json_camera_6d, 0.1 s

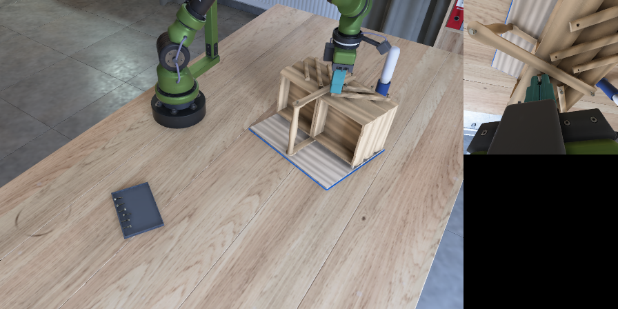R 271 -176 1022, -1 72 69, 20 -68 71, 6. Camera 1533, 1 -72 -69
{"arm": {"position": [0.271, -0.176, 1.022], "rotation": [-0.981, -0.140, 0.136, 0.195, -0.678, 0.709], "gripper": 0.006}}

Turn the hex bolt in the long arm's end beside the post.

{"arm": {"position": [0.271, -0.174, 1.023], "rotation": [-0.924, -0.269, 0.272, 0.383, -0.639, 0.667], "gripper": 0.020}}
